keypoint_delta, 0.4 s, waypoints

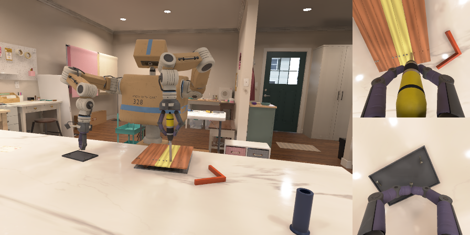R -470 352 1043, -8 99 -7, -58 1 82, 0, tips 0 -7 129, 0 7 129. L -19 210 896, 5 100 -2, 94 -5 -33, 25, tips 0 21 146, 0 -21 146. Base. Camera 378, 1 16 99, 100 -4 0

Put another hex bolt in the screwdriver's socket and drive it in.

R494469495477500515513500530t500502499i500497498 L458508515527488491556497481t500476490i500533484
